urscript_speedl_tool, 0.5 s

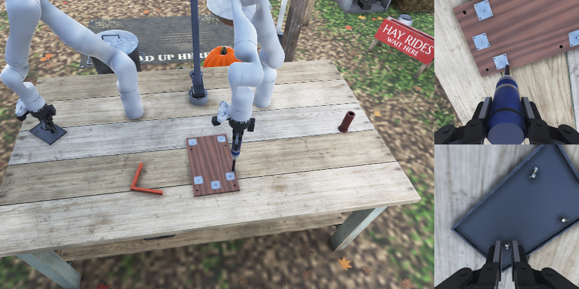R -724 1043 915, 5 100 1, -28 0 96, 10. L 103 861 707, 0 100 -1, 14 1 99, 34. Camera 1844, 3 78 63, 100 -3 0

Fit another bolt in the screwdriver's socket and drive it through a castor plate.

speedl(in_tool([-0.022, 0.000, -0.007, -0.01, -0.14, 0.00]), a=5) # right
rq_move(231) # right
speedl(in_tool([0.000, 0.000, 0.000, 0.00, 0.00, 0.00]), a=5) # left
rq_move(254) # left
